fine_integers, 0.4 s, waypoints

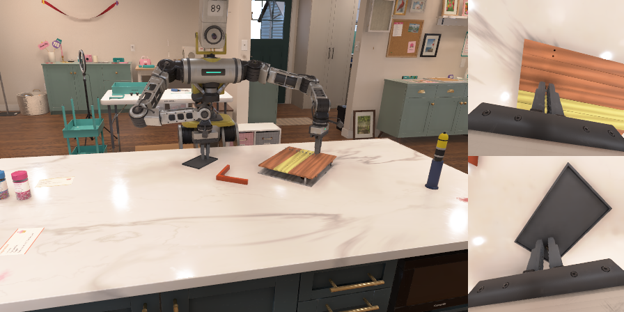R 312 -76 15, 0 0 -100, 9 -100 0, 11. L 462 418 64, 1 0 -100, 69 -72 0, 6. Base. Camera 1789 -300 559, -91 22 -34, 23 97 2
31249,-7586,1499,-31379,-1394,25,1076,46176,41785,6415,29148,11670,98,605,0,0,0

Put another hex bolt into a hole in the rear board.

31220,-7551,1328,-31368,-1390,4,1076,46157,41780,5989,29148,11674,96,4,4,2,3
